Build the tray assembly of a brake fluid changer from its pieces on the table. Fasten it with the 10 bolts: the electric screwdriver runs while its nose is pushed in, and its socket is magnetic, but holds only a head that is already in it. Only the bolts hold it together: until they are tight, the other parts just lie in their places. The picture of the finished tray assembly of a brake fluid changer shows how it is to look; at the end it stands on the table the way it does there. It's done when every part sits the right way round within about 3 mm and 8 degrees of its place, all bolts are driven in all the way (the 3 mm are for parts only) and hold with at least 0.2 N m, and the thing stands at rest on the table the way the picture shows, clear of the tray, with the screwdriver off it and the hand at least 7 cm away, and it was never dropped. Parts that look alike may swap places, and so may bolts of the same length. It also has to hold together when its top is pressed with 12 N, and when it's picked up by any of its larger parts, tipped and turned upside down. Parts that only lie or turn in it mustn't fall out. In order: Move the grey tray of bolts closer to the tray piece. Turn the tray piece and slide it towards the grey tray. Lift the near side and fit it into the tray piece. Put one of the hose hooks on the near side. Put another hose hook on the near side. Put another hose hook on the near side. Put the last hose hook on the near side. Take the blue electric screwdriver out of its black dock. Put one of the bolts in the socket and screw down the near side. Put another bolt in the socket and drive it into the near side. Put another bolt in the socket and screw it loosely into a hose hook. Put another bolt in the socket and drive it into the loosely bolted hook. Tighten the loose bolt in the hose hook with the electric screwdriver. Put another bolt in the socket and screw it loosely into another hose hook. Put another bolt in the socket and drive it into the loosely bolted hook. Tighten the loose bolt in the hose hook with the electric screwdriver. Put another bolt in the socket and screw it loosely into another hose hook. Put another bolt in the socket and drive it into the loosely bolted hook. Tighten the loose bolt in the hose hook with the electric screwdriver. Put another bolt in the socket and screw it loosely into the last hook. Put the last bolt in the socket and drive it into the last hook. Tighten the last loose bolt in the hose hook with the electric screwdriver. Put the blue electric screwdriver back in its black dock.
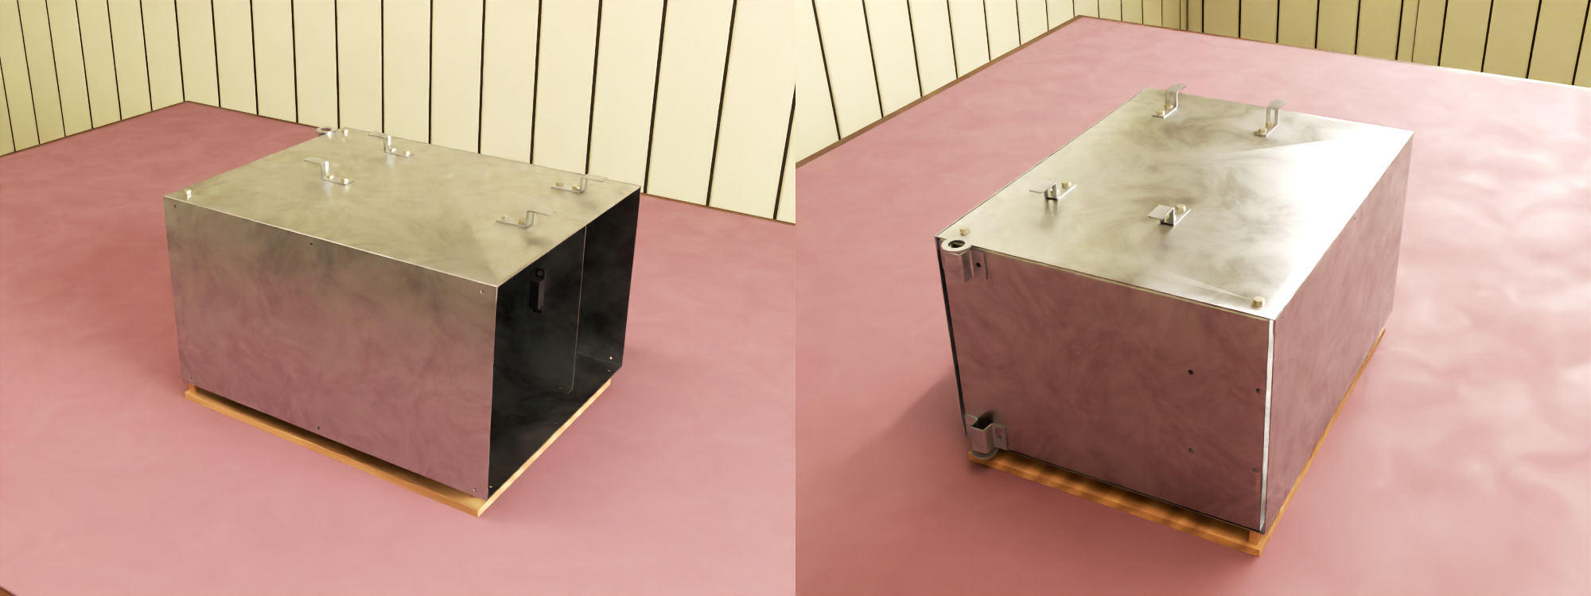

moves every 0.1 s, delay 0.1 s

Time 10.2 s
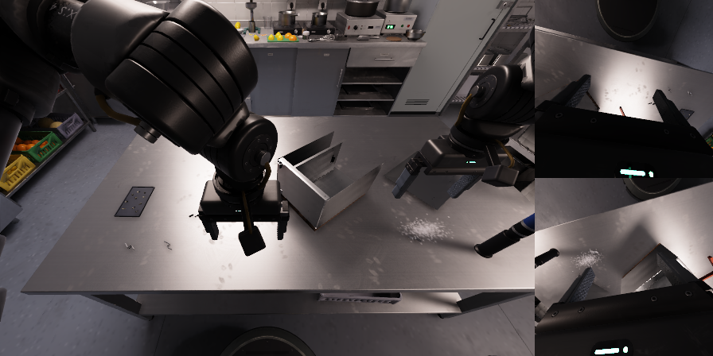C548 R584588318500600500400500500110e626496277 L490590296500600500400500500110e434510319

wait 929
L498500501
L495502503e494498499
L488505507500499500500e486494497
L480508513500498500500e477490493
L472510518500494500500e469487490
L464513522500489500500e462491490
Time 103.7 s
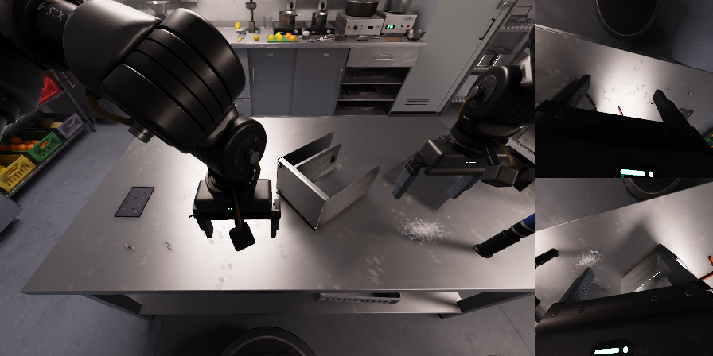C548 R583588318500600500400500500110e626496278 L486592299500600500400500499110e429508318

L459515525500484500500
L456517526500479500500
L456517527500474500500e455517497
L457517527500470500500
L458517526500468500500e463509490
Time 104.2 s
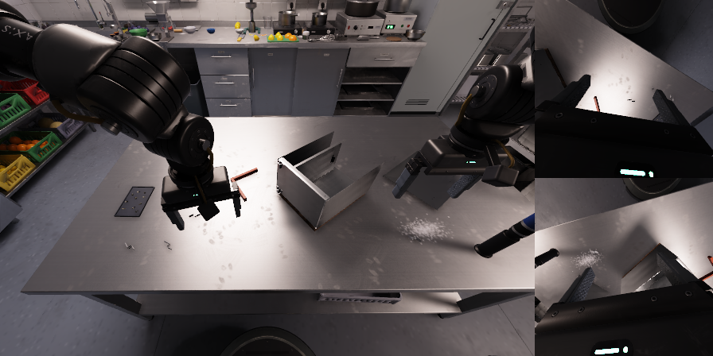C548 R584588318500600500400500500110e626496277 L464601313500600499407500464110e404512314

L458517527501465500500
L458516527501463501500e468510489
L458517526500461501500
L457517527500459500500
L458517527501459500500
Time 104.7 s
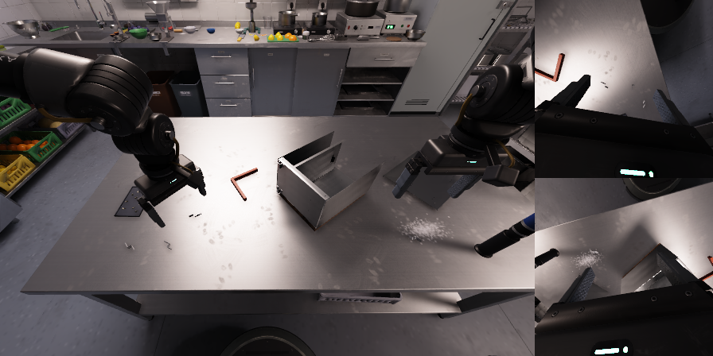C548 R584588318500600500400500500110e626496277 L442609326500600499448499415110e386519309

L458517527501458500500
L458518526500457501500e480516492
L458518526500457501500
L459518527501457501500
L459518527501458500500
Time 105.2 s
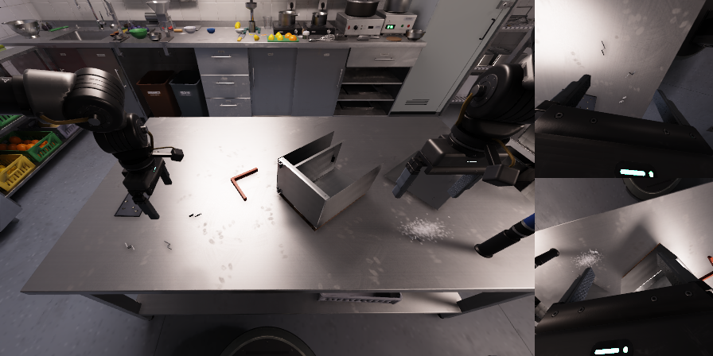C548 R584588318500600500400500500110e626496277 L423617339500600499512499401110e377526306

L458519527501459500500
L458519527500460500500
L458519528500462501500
L459519528501464501500
L460520527501465501500e502515505
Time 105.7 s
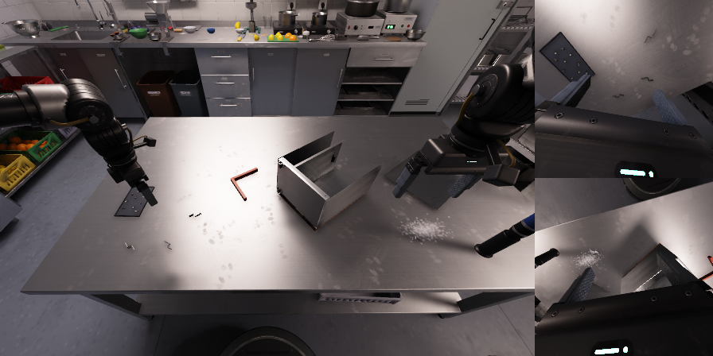C548 R584588318500600500400500500110e626496277 L400628354500600499579499438110e372538305

L460520526501468500500
L461520526501471500500
L462522525501475500500
L465523523501480501500
L469523521501486501500
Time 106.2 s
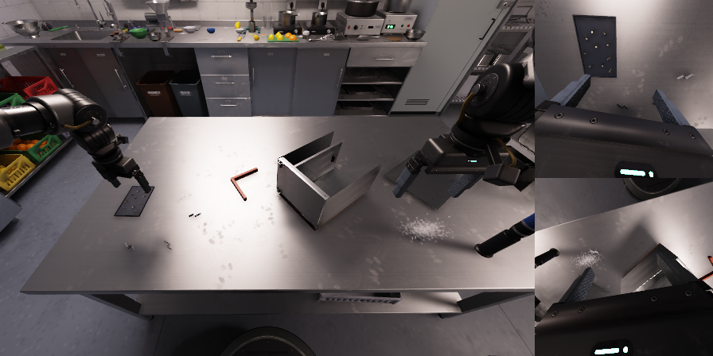C548 R584587318500600500400500500110e626496277 L379639366501600499599499486110e376548310

L475521518500492500500
L481518514500496500500
L488513511
L492509508501500501500
L496505505
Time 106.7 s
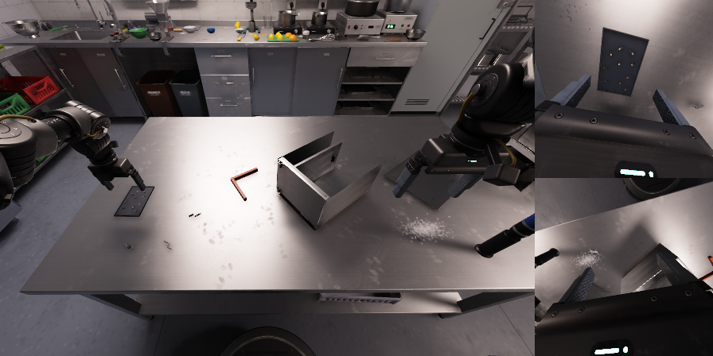C548 R584588318500600500400500500110e626496277 L369647373501600499600499498110e385557316

L498502503
L499501501
hold
hold
hold
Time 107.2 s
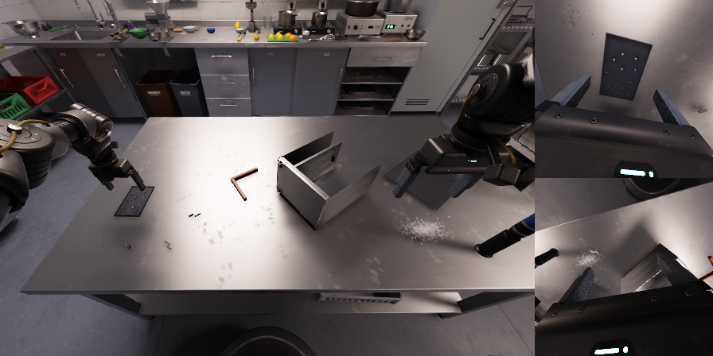C548 R584588318500600500400500500110e626496277 L367649374500600500600500497110e388559318

hold
hold
hold
hold
L500500500
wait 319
L500501500
L499505500
L499510500
L498517500
L498522499
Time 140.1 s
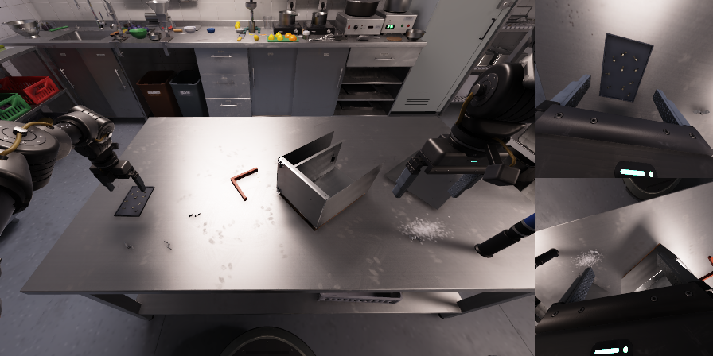C548 R584588318500600500400500500110e626496277 L367651374500600500600500497110e389561318

L497525499
L498523500e513524502
L499519500
L499516500
L500513500
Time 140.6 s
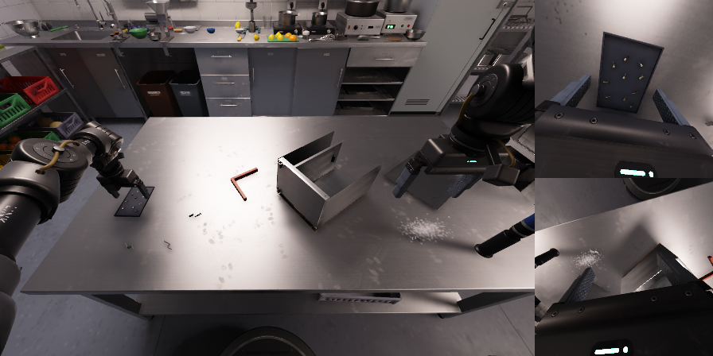C548 R584588318500600500400500500110e626496277 L366663374500600499600500497110e395573319

L500511499
L500508501
L499506500
L500503500
hold
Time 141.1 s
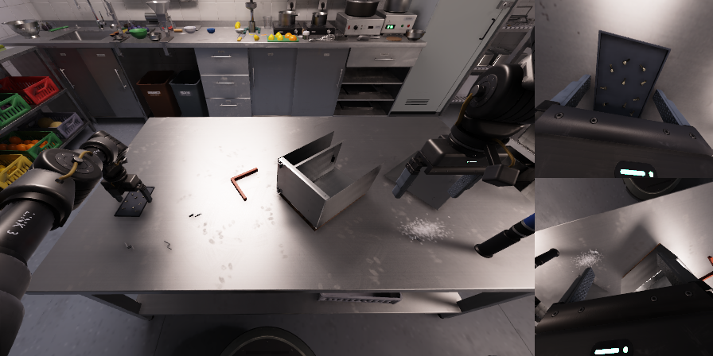C548 R584588318500600500400500500110e626496277 L366667374500600500600500497110e397577319

L500500500
L499500500500500500470
hold
L500500500
hold
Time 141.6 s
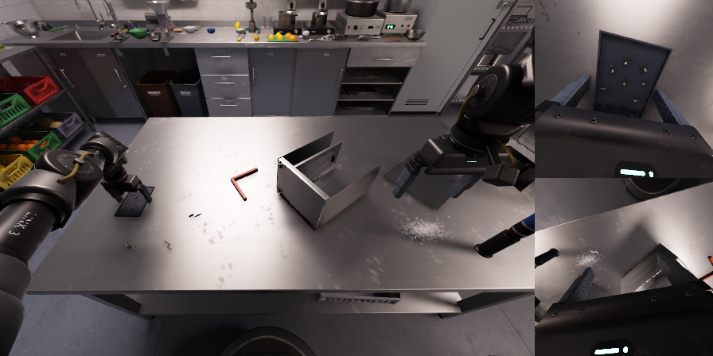C548 R584588318500600500400500500110e626496277 L366668374500600500600500497105e397577319

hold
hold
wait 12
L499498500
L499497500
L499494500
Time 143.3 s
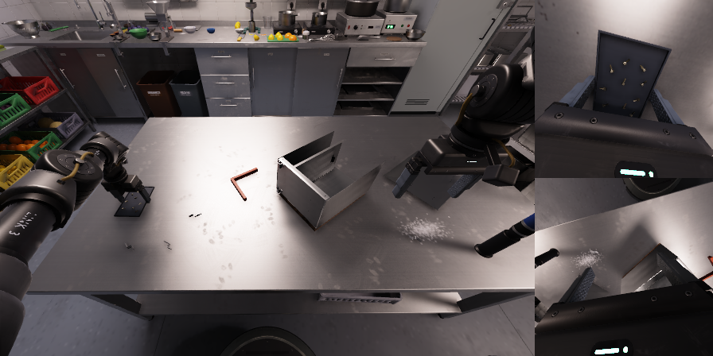C548 R584588318500600500400500500110e626496277 L366668374500600500600500497096e396577319

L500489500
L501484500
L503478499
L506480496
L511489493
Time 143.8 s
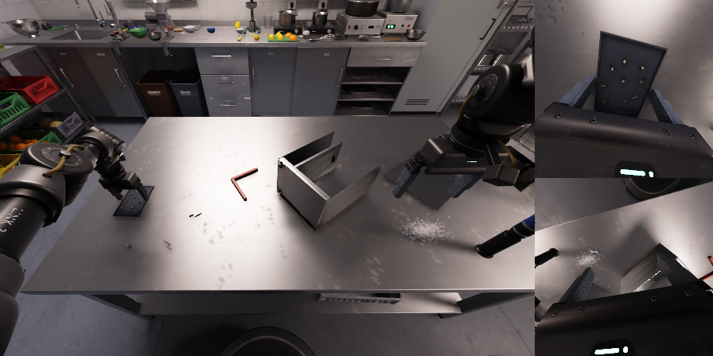C548 R584588318500600500400500500110e626496277 L366661374500600500600500497096e391569318

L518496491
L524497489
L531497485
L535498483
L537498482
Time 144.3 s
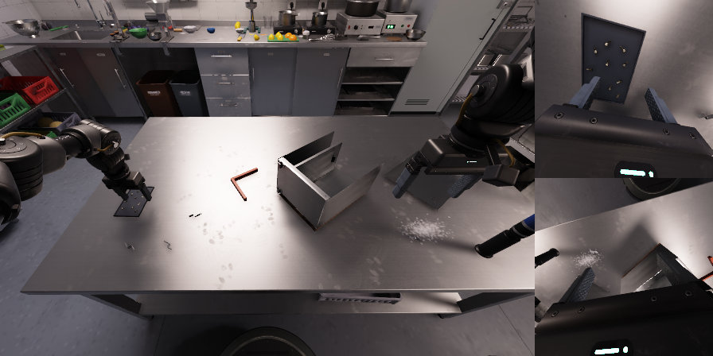C548 R584588318500600500400500500110e626496277 L378659368500600500600500497080e380562312

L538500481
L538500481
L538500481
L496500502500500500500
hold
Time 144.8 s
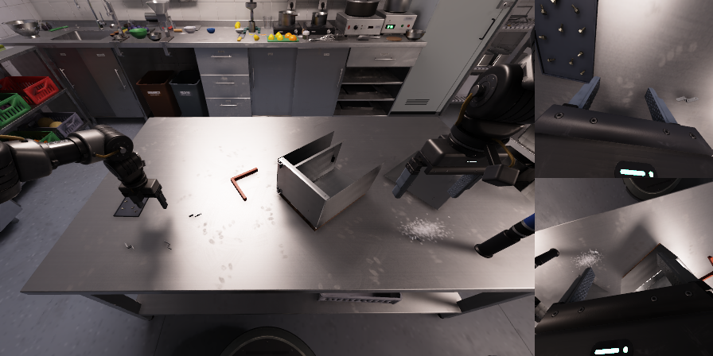C548 R584588318500600500400500500110e626496277 L396659359500600500600500497080e376562310

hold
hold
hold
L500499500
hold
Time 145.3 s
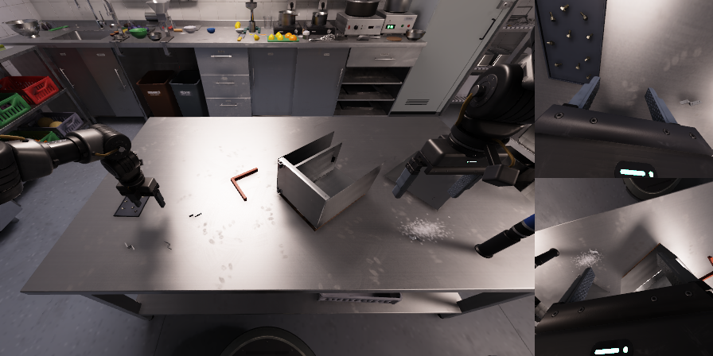C548 R584588318500600500400500500110e626496277 L390659362499600500600501497080e376562310

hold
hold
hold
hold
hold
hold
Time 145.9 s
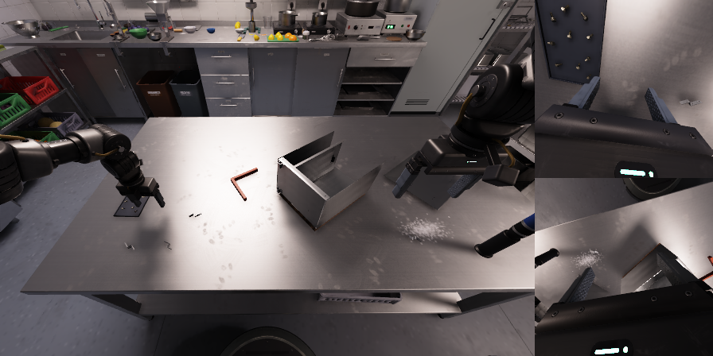C548 R584588318500600500400500500110e626496277 L390659362499600500600501497080e376562310

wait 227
L499500500500500500530
L496499502
L492499504
L486499507
L480499510
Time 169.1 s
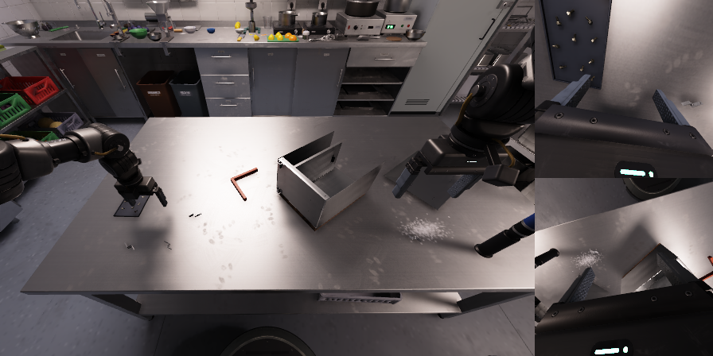C548 R584588318500600500400500500110e626496277 L388659364499600500600501497110e376562310

L474498513
L470498514
L469498515
L470498514500500500500
L474498513
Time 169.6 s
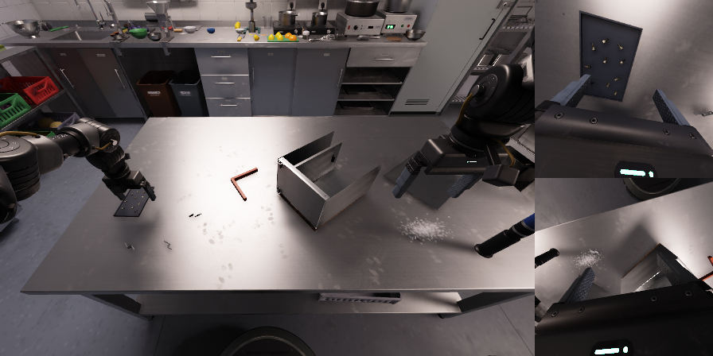C548 R584588318500600500400500500110e626496277 L373658371500600500600500497110e384564315

L480498511
L487499508
L492499506
hold
hold
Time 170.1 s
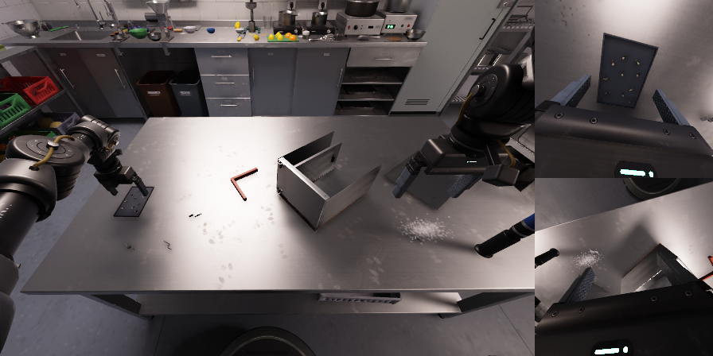C548 R584588318500600500400500500110e626496277 L366657375500600500600500497110e393569319

L499500500500500500500
hold
hold
hold
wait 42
L500503499
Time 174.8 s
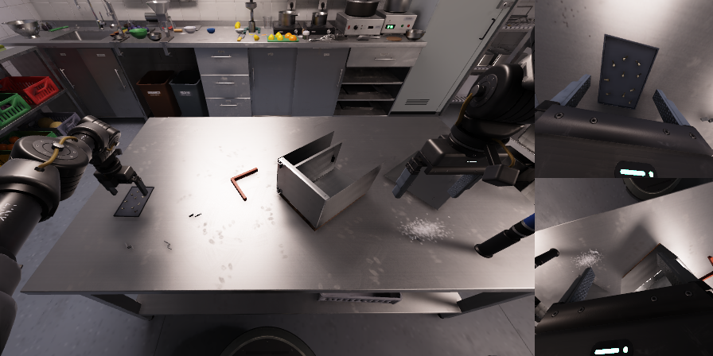C548 R584588318500600500400500500110e626496277 L366657375500600500600500497110e394570320

L500506499
L499512498
L499516499
L499517499
L500515499
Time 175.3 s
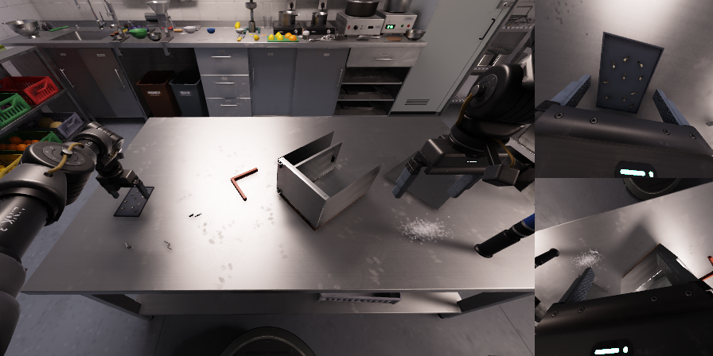C548 R584588318500600500400500500110e626496277 L366663374500600500600500497110e396575319

L500512500
L500510499
L499506500
L500504500
hold
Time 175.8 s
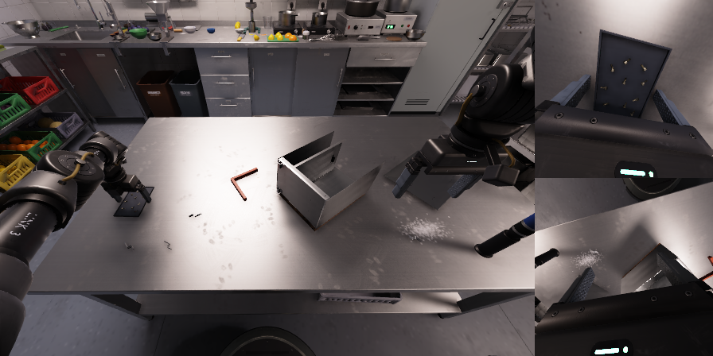C548 R584588318500600500400500500110e626496277 L366667374500600500600500497110e397578319

hold
hold
L500500500500500500460
hold
hold
hold
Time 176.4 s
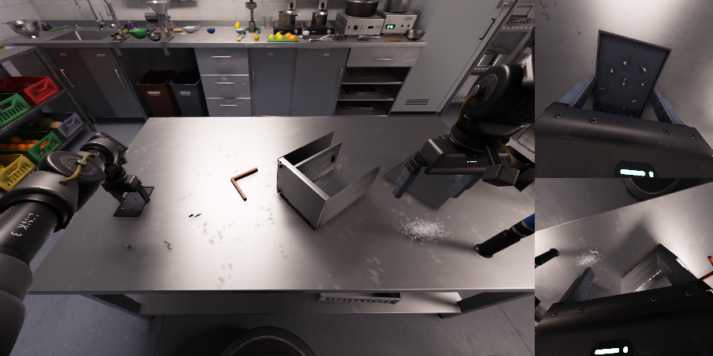C548 R584588318500600500400500500110e626496277 L366668374500600500600500497096e397578319

hold
hold
hold
hold
hold
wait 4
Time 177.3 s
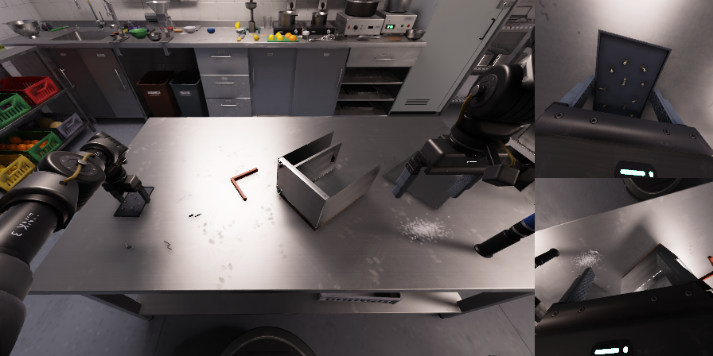C548 R584588318500600500400500500110e626496277 L366668374500600500600500497096e397578319

hold
hold
hold
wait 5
L499499500
L499497500
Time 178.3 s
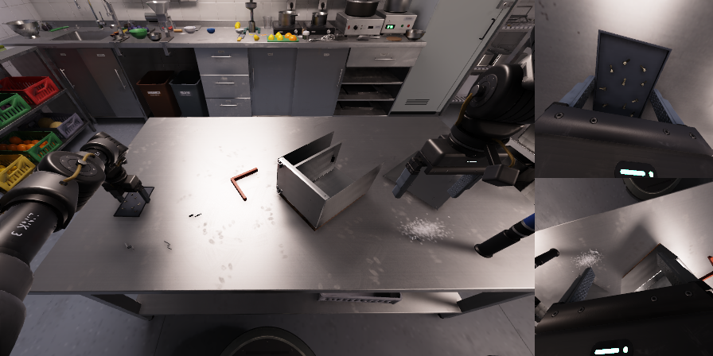C548 R584588318500600500400500500110e626496277 L366668374500600500600500497096e397578319

L499495500
L499492500
L500490500
L501490500
L501489500
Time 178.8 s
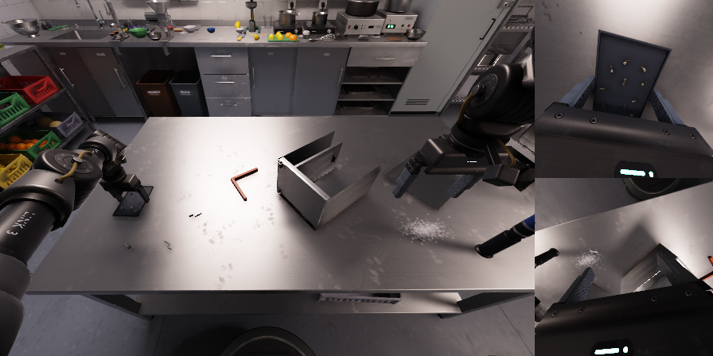C548 R584588318500600500400500500110e626496277 L366666373500600500600500497096e397576319

hold
hold
hold
hold
hold
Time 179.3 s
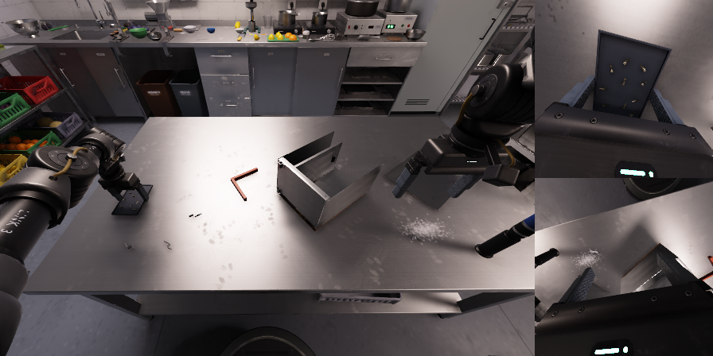C548 R584588318500600500400500500110e626496277 L366665374500600500600500497096e396575319

hold
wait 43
L501496499
L502496499
L504495497
L507493496e491493498
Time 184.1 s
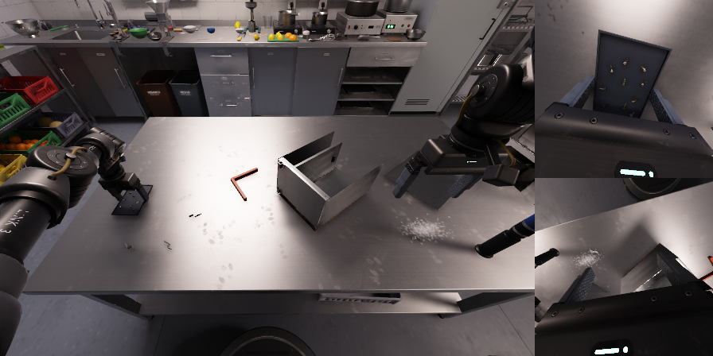C548 R584588318500600500400500500110e626496277 L366665373500600500600500497096e396575319

L511491494
L516489492500500499500
L521488491
L525490488
L528492486
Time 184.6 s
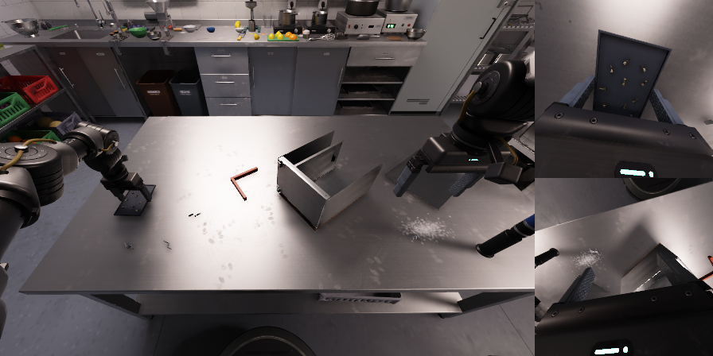C548 R584587318500600500400500500110e626495277 L374661370500600500600500497096e383568313

L531493485
L534495485
L536497483
L535497483
L536496482
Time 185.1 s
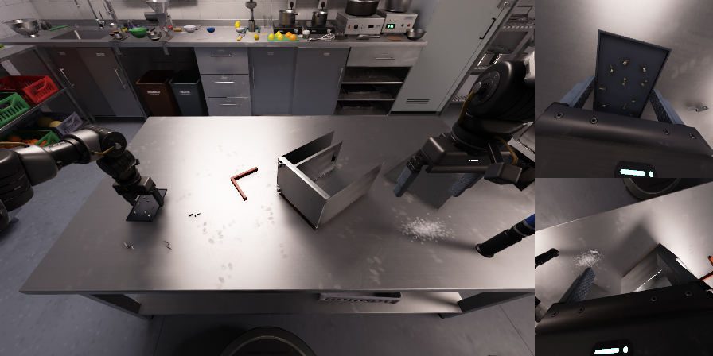C548 R584587318500600500400500500110e626496277 L390660362500600500600500497096e375567308

L535496482
L535497482
L535497483
L536497483
L537497483e508500506
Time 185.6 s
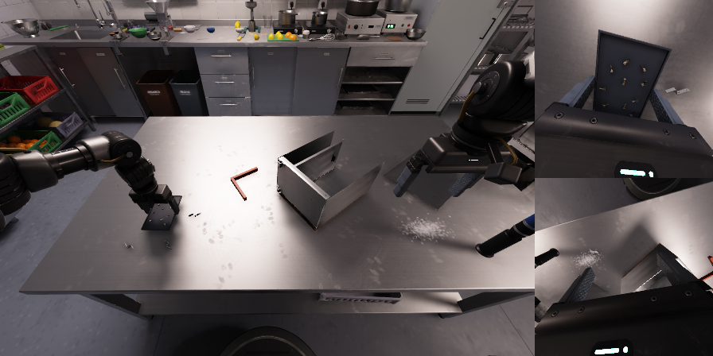C548 R584587318500600500400500500110e626495277 L407660354501600500600499498096e376568308

L535497483e510494508
L535496483
L536497482e512497510
L536497482e515495512
L535496482e517493513
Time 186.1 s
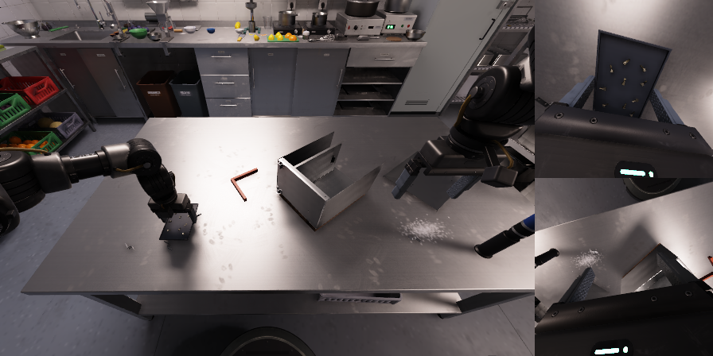C548 R584588318500600500400500500110e626496277 L423661346501600500600499498096e380569311

L534496483
L534497483
L533497484e520501511
L530499485e522496512
L527501486e522495512
